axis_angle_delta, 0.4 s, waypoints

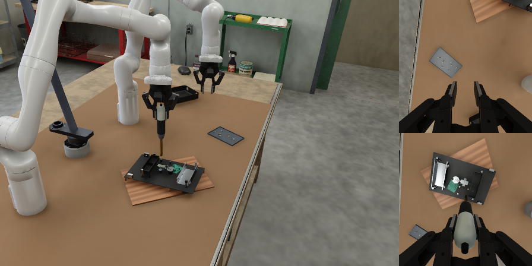R 365 40 246, 2 -2 -100, -95 -32 -2, 31. L 451 329 252, 0 0 -100, -94 -34 0, 33. Camera 830 -972 829, -25 82 -51, 94 33 6

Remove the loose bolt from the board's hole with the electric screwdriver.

right position: 0.0 0.0 0.0; rotation: -0.01 0.01 -1.00 31.8; gripper: 2.1
left position: 0.0 0.0 0.0; rotation: 0.18 -0.58 0.80 0.1
